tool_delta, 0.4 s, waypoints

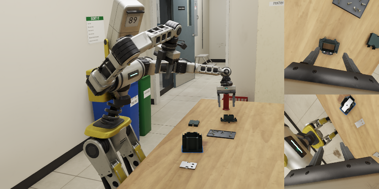R 77 251 1341, -24 95 21, 67 32 -67, 54. L 500 562 1806, -3 97 -26, -98 2 20, 75. Base. Camera 667, -1 25 97, 100 6 0

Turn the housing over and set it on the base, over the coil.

R500500500500500500500 L492488552498486498500 B500500500
